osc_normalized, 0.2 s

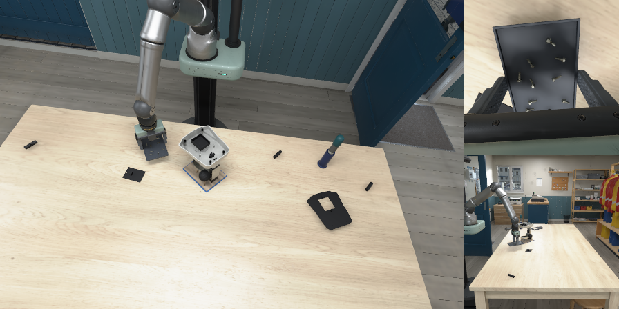R 531 -150 823, 0 0 -100, -45 89 0, 96. Base. Camera 1219 159 1788, -57 4 -82, -7 99 9

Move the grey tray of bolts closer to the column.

[-0.031, 0.003, -0.030, -0.001, -0.001, -0.221, -0.56, 0.000, 0.000, 0.000]
